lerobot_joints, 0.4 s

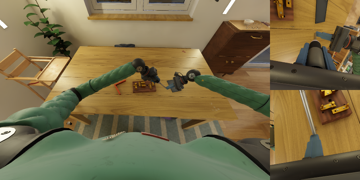R joints 34 68 -59 119 -87 54 -54, 579 -262 118, 0 62 -78, 100 0 0, 0. L joints 42 26 -61 120 63 -68 75, 577 -146 216, 2 -70 -72, 0 -72 70, 31. Torso joints 780. Camera 132 -1 765, 54 3 -84, 4 -100 0
{"right_j1.pos": 34.3, "right_j2.pos": 67.5, "right_j3.pos": -58.7, "right_j4.pos": 118.9, "right_j5.pos": -86.7, "right_j6.pos": 54.2, "right_j7.pos": -54.4, "right_grip.pos": 0, "left_j1.pos": 41.6, "left_j2.pos": 26.1, "left_j3.pos": -60.8, "left_j4.pos": 120.0, "left_j5.pos": 62.6, "left_j6.pos": -68.3, "left_j7.pos": 75.4, "left_grip.pos": 28, "t1.pos": 779.8}

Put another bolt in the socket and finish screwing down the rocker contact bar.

{"right_j1.pos": 34.2, "right_j2.pos": 67.5, "right_j3.pos": -58.7, "right_j4.pos": 118.9, "right_j5.pos": -86.6, "right_j6.pos": 54.2, "right_j7.pos": -54.5, "right_grip.pos": 12, "left_j1.pos": 41.5, "left_j2.pos": 26.1, "left_j3.pos": -60.7, "left_j4.pos": 120.0, "left_j5.pos": 62.6, "left_j6.pos": -68.2, "left_j7.pos": 75.3, "left_grip.pos": 19, "t1.pos": 779.9}
